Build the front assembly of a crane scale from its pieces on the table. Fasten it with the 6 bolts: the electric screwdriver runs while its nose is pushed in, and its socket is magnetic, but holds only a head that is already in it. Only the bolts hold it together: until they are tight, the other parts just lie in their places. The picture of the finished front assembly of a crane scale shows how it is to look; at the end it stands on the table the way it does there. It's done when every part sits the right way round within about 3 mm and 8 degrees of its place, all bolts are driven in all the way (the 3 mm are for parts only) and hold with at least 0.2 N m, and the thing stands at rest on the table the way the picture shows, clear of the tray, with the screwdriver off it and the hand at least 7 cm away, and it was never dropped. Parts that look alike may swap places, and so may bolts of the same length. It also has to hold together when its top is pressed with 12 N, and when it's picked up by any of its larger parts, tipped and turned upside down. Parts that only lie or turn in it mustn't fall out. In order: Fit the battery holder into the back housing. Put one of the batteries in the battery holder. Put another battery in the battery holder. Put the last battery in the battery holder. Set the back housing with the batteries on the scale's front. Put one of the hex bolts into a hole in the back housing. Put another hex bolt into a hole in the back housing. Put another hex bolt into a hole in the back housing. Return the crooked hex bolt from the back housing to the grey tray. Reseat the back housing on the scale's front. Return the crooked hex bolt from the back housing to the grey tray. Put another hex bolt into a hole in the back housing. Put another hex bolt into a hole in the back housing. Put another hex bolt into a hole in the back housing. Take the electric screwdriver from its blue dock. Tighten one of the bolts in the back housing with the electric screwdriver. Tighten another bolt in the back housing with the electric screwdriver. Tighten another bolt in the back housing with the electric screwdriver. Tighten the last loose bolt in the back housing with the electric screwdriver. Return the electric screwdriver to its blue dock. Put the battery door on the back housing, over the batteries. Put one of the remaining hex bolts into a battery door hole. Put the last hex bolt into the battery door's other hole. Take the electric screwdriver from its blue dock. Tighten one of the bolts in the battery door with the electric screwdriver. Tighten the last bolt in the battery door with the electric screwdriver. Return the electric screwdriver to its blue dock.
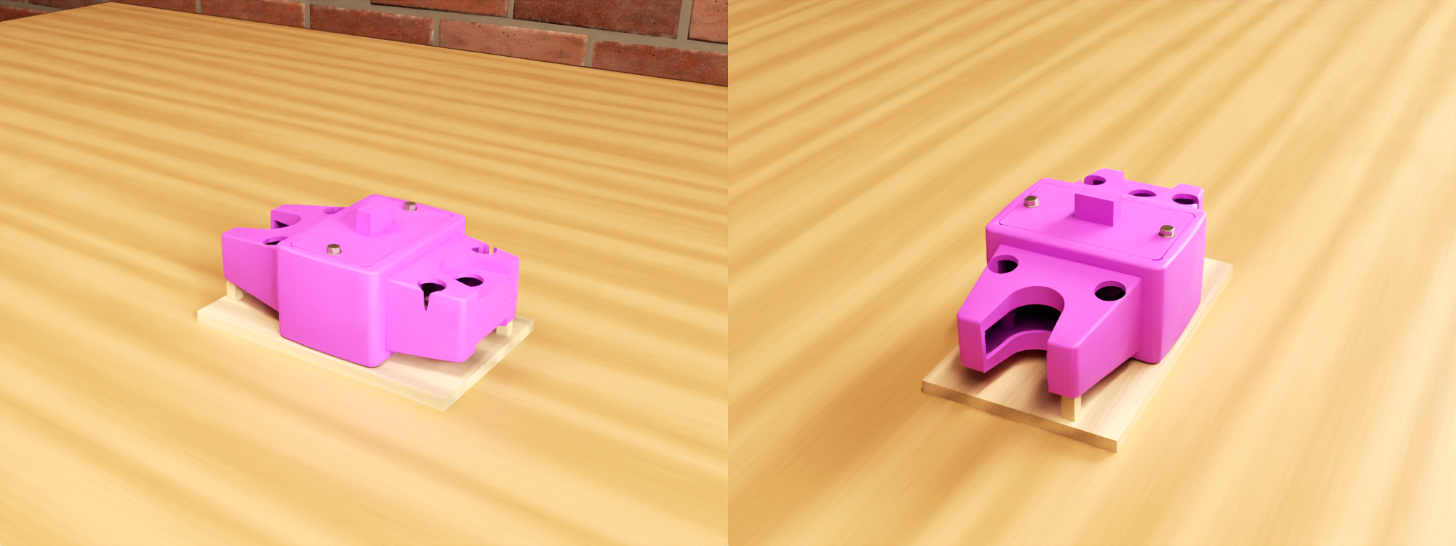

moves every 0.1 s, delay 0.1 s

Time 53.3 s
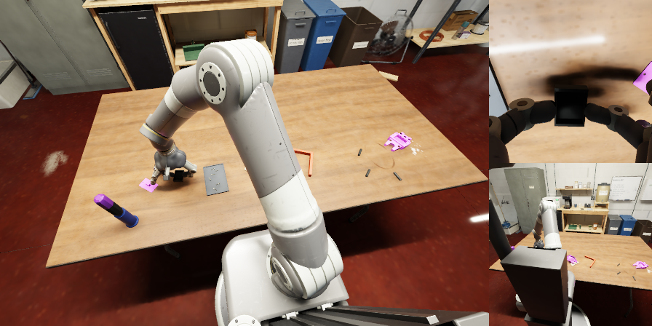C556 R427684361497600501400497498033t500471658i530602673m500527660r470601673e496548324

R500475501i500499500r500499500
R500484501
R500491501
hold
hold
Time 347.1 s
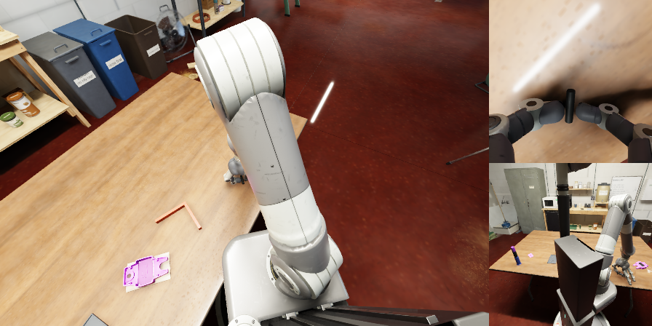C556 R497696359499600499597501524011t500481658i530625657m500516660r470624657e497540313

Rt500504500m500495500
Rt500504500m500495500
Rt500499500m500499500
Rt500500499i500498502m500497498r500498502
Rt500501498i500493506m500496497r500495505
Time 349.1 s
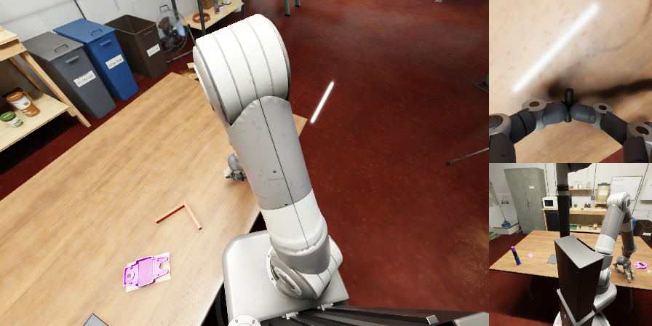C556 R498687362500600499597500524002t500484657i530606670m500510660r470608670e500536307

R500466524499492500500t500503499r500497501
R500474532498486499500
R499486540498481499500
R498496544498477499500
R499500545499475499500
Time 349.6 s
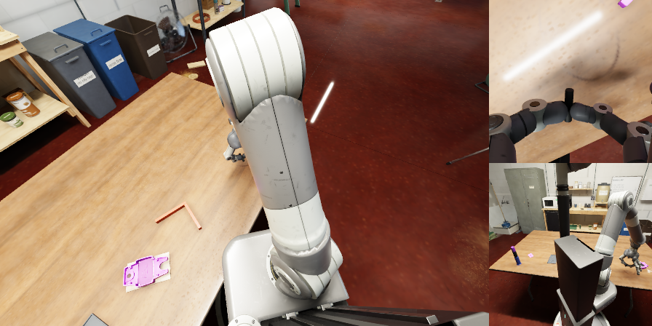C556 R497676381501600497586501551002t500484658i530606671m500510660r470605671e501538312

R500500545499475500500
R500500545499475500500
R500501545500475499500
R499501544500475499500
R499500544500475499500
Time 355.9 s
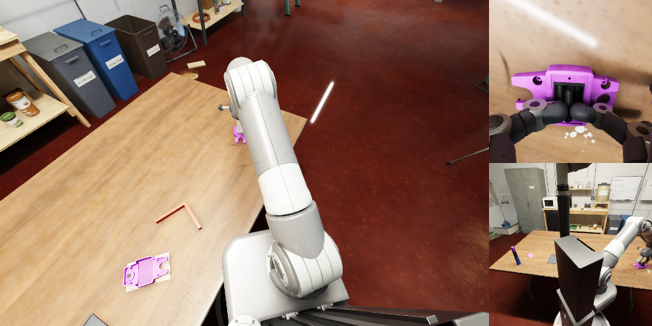C556 R497690434508600498510501599002t500484658i530605671m500510660r470605671e502572349

R498501500
hold
hold
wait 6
Rt500501499m500498499
Rt500501500m500499500
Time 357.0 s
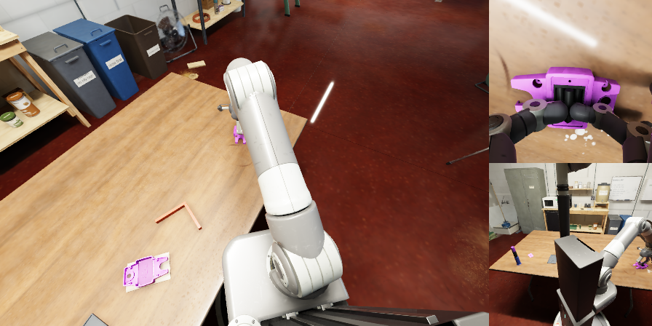C556 R496690434508600498510501599002t500485658i530605671m500509660r470605671e502572349

Rt500498500m500502500
Rt500497500m500503500
Rt500495500m500505500
Ri500507495m500507500r500507496
Ri500513491r500513492
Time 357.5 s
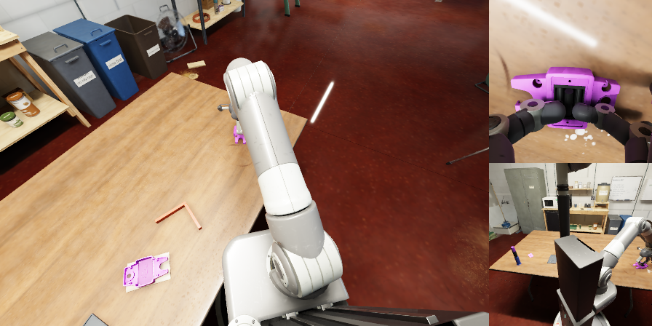C556 R496690434508600498510501599010t500481658i530607670m500514660r470607670e502572349

Rt500499500i500514490r500515490
Ri500511491r500511492
Ri500507494r500507494
R500497500500500502500t500492500m500508500
R499492500501500504500t500489500i500503498m500512500
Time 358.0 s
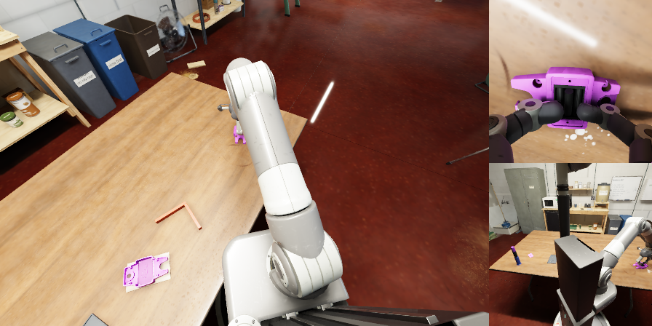C556 R496690433507600498510501599018t500478658i530623658m500519660r470623658e503571349

R500491500501500505500r500502499
R500494500501501505500
hold
R500499500500500501500
hold
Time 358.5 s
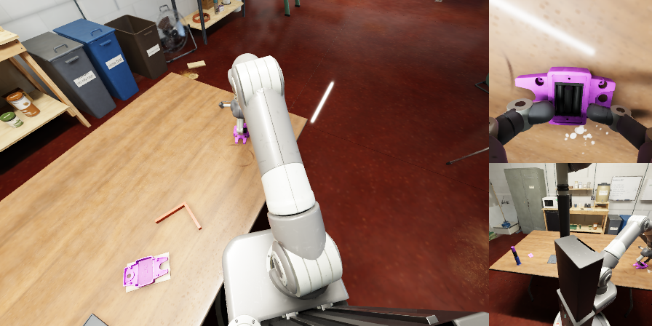C556 R496687434501600500511500599037t500469657i530625657m500529660r470625657e506568348

R500500500
hold
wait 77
R497500503501500500500
R492500508502500500500
R489500512503500500500
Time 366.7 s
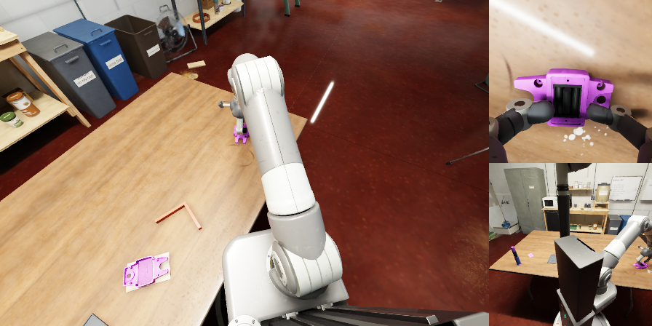C556 R494687435501600501511499599038t500468657i530625657m500530660r470625657e505569348

R488501513504500500500
R489502512503500500500
R492503510502500500500
R496505506502500500500
R499506501
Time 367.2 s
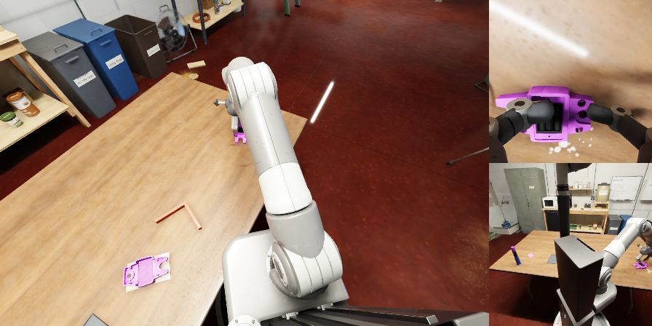C556 R489689441501600505511495599038t500468657i530625657m500530660r470625657e503573350

R500504499
R501502500
R503501500
R503500500
R502500500
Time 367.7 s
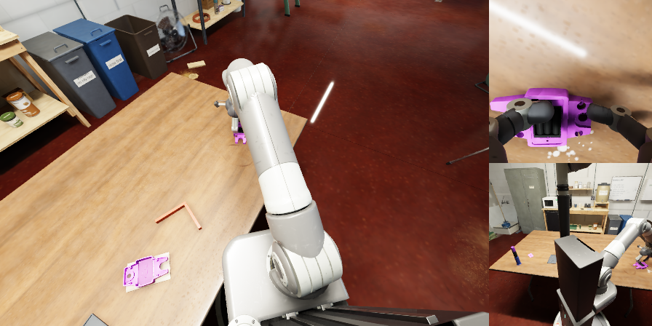C556 R490690441501600506511494599038t500468657i530625657m500530660r470625657e503574350

R502500500
R503500500
R503500499
R501497499
R500492500
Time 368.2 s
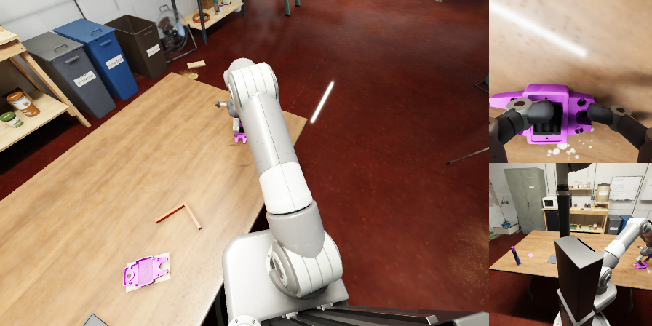C556 R491690441501600506511494599038t500468657i530625657m500530660r470625657e504573350

R503492495499500500500
R507495489497500500500
R509497486496500500500
R509498485496500501500
R508499487497500501500
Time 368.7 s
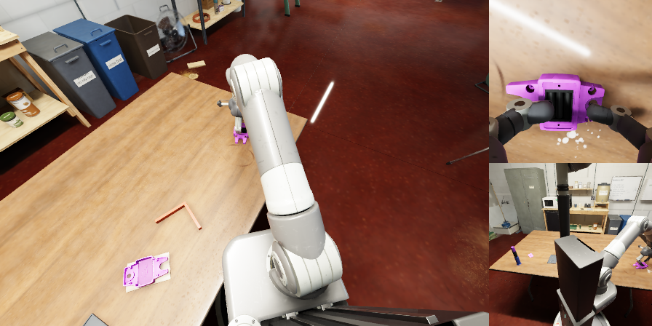C556 R494687436501600502511498599038t500469657i530625657m500530660r470625657e505570348

R506499491498500500500
R503499495
R501500498499500500500
hold
R500500500
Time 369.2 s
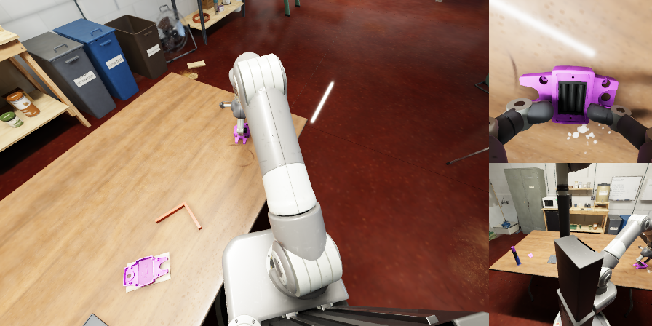C556 R496687432500600499511501599038t500468657i530625657m500530660r470625657e507567347

hold
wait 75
R500496500
R500490500
R500485500
R500483500
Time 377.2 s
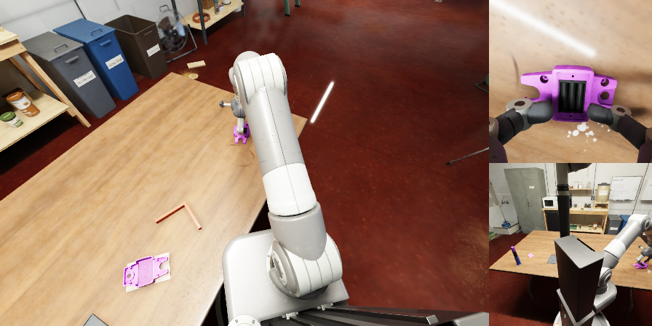C556 R496684432500600499511501599038t500468657i530625657m500530660r470625657e507565346

R500485500
R500490500
R500495500
hold
hold
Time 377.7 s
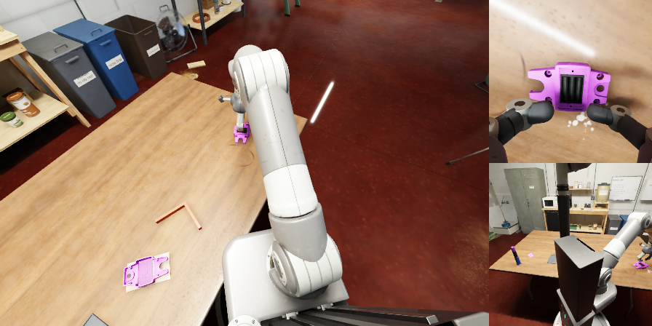C556 R496678432500600499511501599038t500468657i530625657m500530660r470625657e508563345

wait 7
Rt500499502i500499501m500501502r500499501
Rt500490511i500493506m500510509r500493506
Rt500469520i500481514m500533519r500481514
Rt500455518i500477516m500549516r500476516
Rt500456508i500474514m500542507r500476514
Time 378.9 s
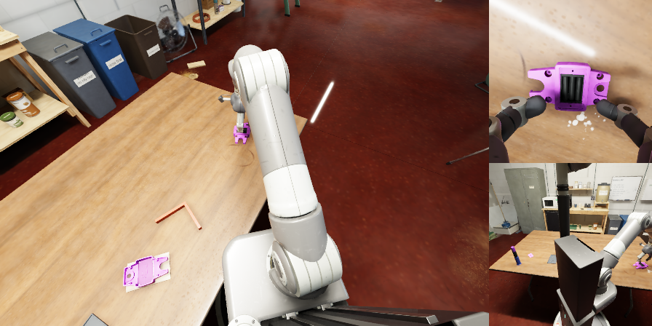C556 R496678432500600499511501599099t500441677i530608670m500563679r470608670e507563345

Rr500483508
Rt500481496m500512498r500490504
Rm500507499
hold
hold
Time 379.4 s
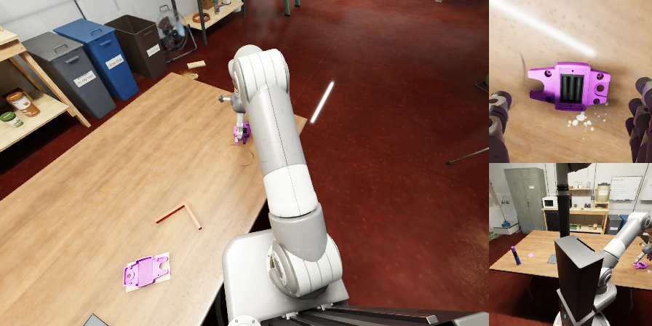C556 R496678432500600499511501599152t500409676i530591678m500590678r470591678e508563345

Rt500499500
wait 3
R500500500500501500500t500505501i500495501m500496500r500495501
R501499500500506500500t500513501i500487501m500488500r500487501
R501499501500513501500t500512500i500488500r500488500
R500498502501520502500t500509499i500490499m500490499r500490499
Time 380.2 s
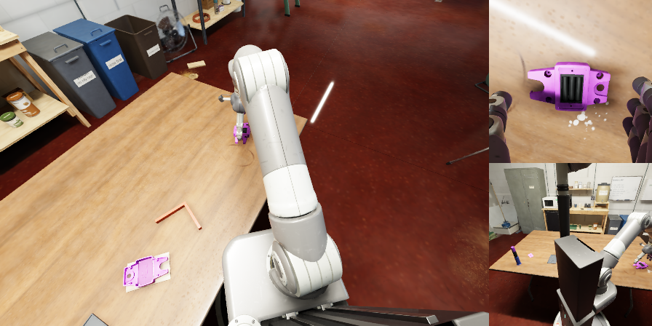C556 R496678432500600499515501599148t500413677i530584679m500584679r470584679e507563345

R500498503501524502500t500507499i500490499m500490499r500490499
R500498503501526502500t500506500i500490500m500489500r500490500
R500498503501527502500t500506500i500495500m500495500r500495500
R501498503501527502500t500507499i500496500m500496500r500497500
R500498503502527502500t500498500i500498500m500498500r500498500
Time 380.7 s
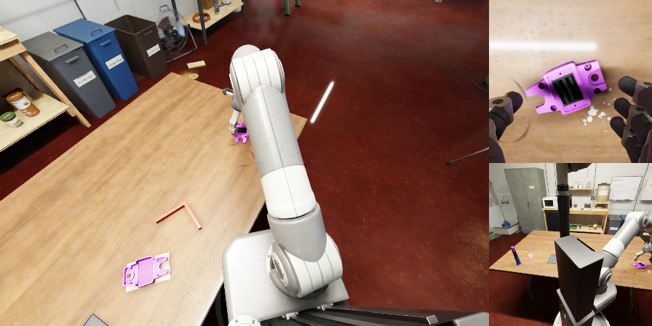C556 R496677434496600502562501579119t500426677i530568678m500568678r470568678e504563343

R500498503502527502500t500499500i500496500m500496500r500496500e488499495
R500498503502526501500t500501500
R500498503502526501500t500504500
R501498503503527501500t500504500
R501498502503526500500t500504500i500502500m500502500r500502500
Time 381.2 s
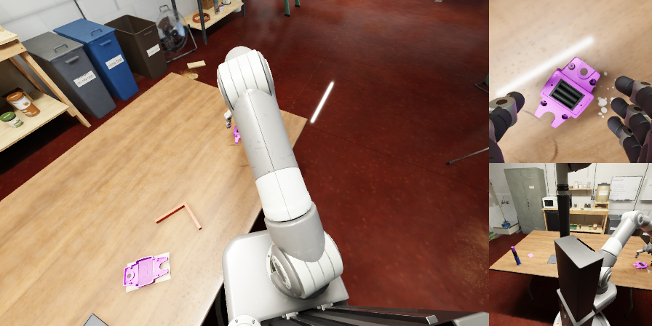C556 R496676435496600508593501536113t500428676i530564678m500565678r470565678e498563341

R500498502502525500500
R499498502502522500500
R500499502502518500500
R500499501501513500500
R500499500501508500500
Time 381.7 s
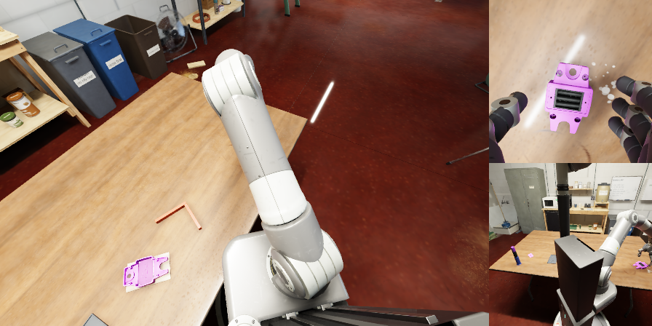C556 R496675436500599513600501495112t500431676i530566678m500566678r470566678e492564338

hold
hold
hold
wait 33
R500501500t500503500i500497500m500498500r500497500
R500507497497500500500t500502500i500499500m500499500r500499500
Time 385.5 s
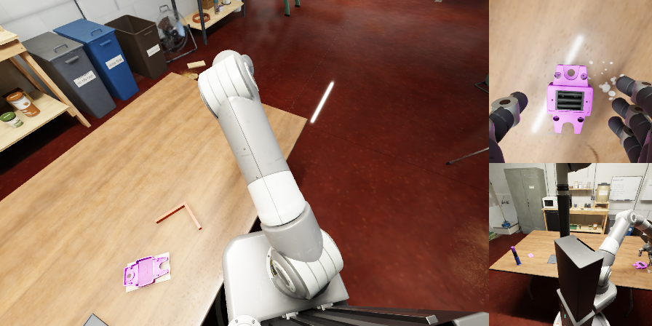C556 R496675436501599513600501490111t500431676i530566678m500566678r470566678e491564338

R500514493494501500500t500505500i500497500m500497500r500497500
R500520492492501501500t500508500i500496500m500496500r500496500
R500524493492500501500t500508500m500496500
R500524495494500501500t500507500i500496500m500496500r500496500
R499521496496500500500t500497500i500501500m500501500r500501500
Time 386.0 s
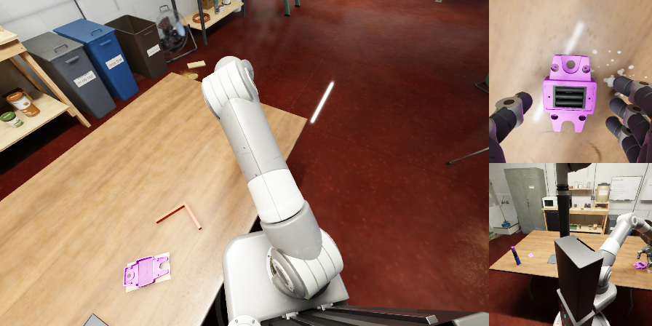C556 R495685432500600501599500489099t500440676i530561678m500562678r470562678e492572344

R501515498t500495500m500501500
R500511499r500502500
R500507499
hold
hold
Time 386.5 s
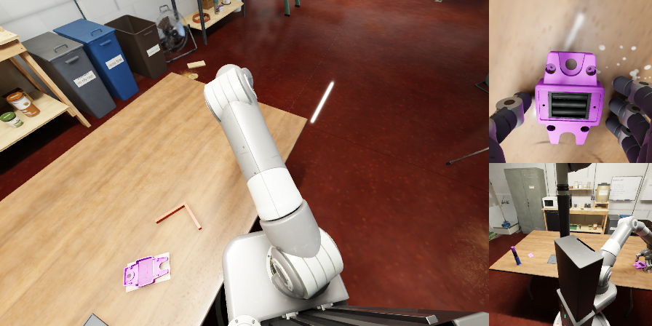C556 R495692431500600499599500489102t500436676i530562678m500562678r470562678e491575345

Rt500504500i500497500m500497500r500497500
Rt500512500i500489500m500489500r500489500
Rt500512500i500488500m500488500r500488500
Ri500488500m500488500r500488500
Rt500494500i500488500m500488500r500488500
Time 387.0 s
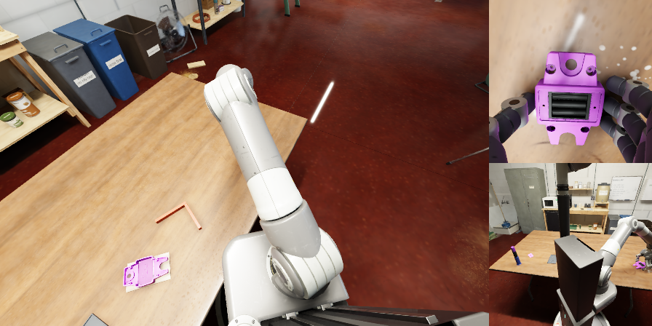C556 R495692431500600499599500489081t500446676i530551678m500551678r470551678e491575345

Rt500494500i500501500m500501500r500501500
Rt500499500i500503500m500502500r500503500
Rt500505500i500502500m500501500r500502500
Rt500510500i500495500m500494500r500495500
hold
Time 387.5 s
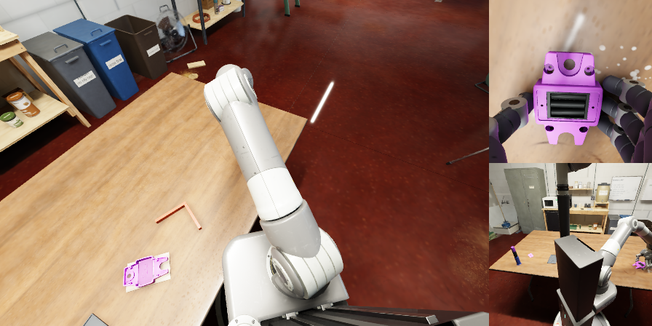C556 R495692431500600499599500489081t500445676i530548678m500549678r470548678e491575345

Rt500507499i500495499m500494499r500495499
Rt500508499i500496499m500493499r500496499
Ri500496500r500496500
Rr500497500
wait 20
R499498499
R497491495
R494482490
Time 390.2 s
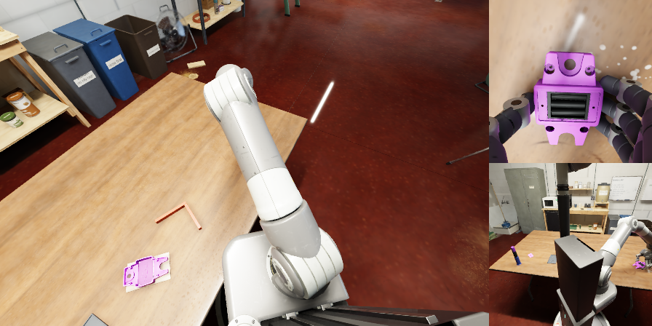C556 R495690430500600499599500489079t500446676i530546678m500548678r470545678e491573344

R491474485
R489471482
R487472481500499500500
R485476479499497500500
R483482475499494500500
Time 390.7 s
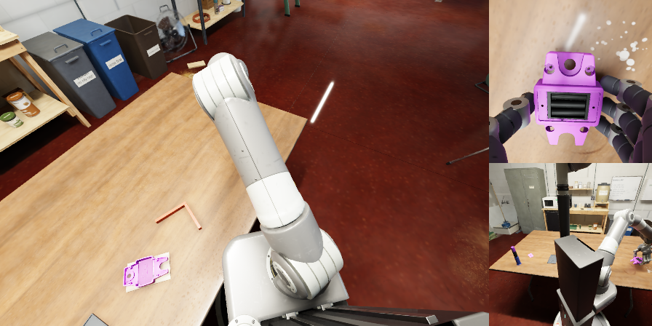C556 R489677421500600500600500490079t500446676i530546678m500548678r470545678e489563336

R481488472499491500500
R481493469499489499500
R482498468500488499500
R481499469500487500500
R481499470499487500500
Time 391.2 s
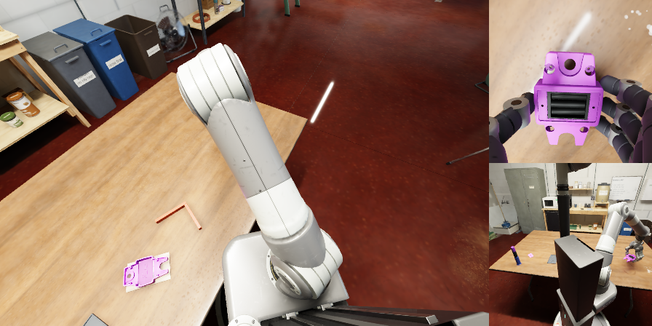C556 R478672403500600500599500513079t500446676i530546678m500548678r470545678e487550321

R481499470499487500500
R480500468499487500500
R480499468500488500500
R480499469500488500500
R480499468499487500500
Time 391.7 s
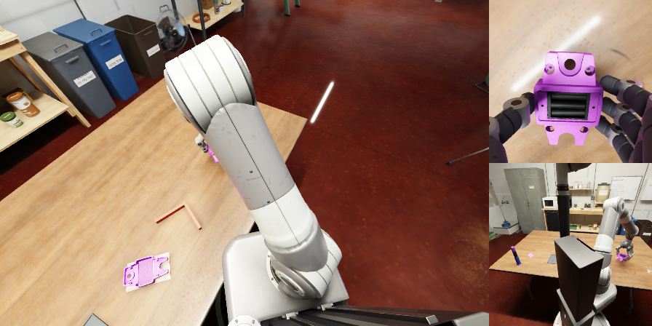C556 R468672386500600500593500537079t500446676i530546678m500548678r470545678e488543310

R481500467499487500500
R480500468499487500500
R479500468499487500500
R480500469500488500500
R481500469500488500500
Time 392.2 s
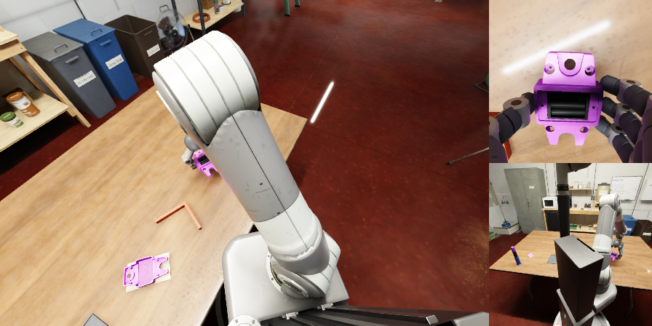C556 R458672370500600499582500557079t500446676i530546678m500548678r470545678e488539302

R480500469499487500500
R480501470499487500500
R480501469500487500500
R481501468500488500500
R480500468500488500500
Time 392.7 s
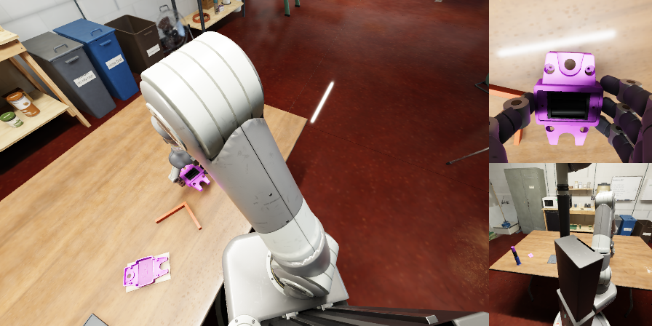C556 R446673351501600500564500577079t500446676i530546678m500548678r470545678e489536293

R480500469499487500500
R480500470499487500500
R480500470500487501500
R480499469500487501500
R482499469500488500500
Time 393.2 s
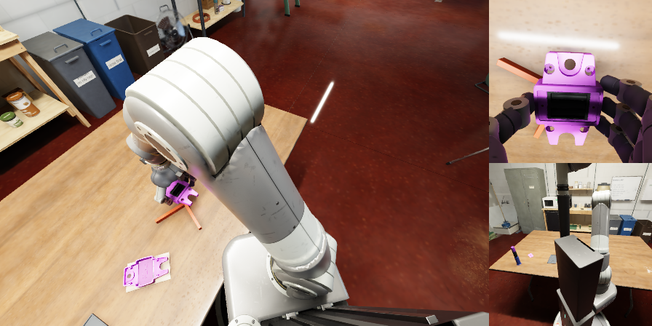C556 R435673334500600500542500591079t500446676i530546678m500548678r470545678e488535287

R482499469499488500500
R481499470499487500500i500496499
R480499470500487500500
R480501469500487500500
R480501469500487500500
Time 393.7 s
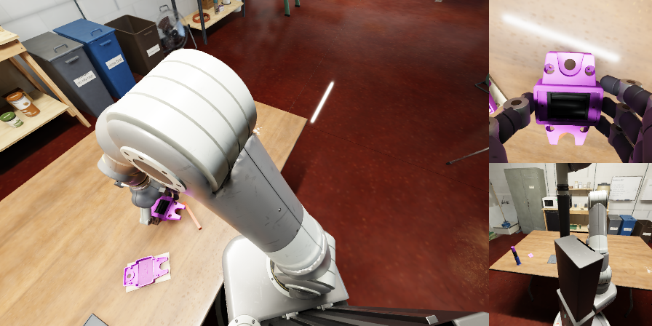C556 R425673318501600500521500598079t500446676i530545678m500548678r470545678e487535283

R480500470499488501500
R480501469499487501500
R480501469500487500500
R480501468500487500500
R481500469500488500500
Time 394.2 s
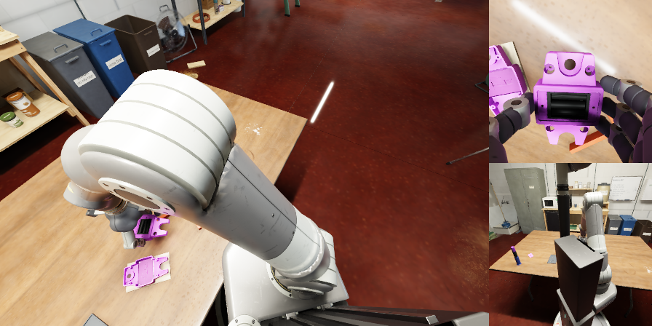C556 R413673299501600500493500600079t500446676i530545678m500548678r470545678e482537278

R484500474500489500500
R486501477499490501500
R490501483499493501500
R494500489500496500500
hold
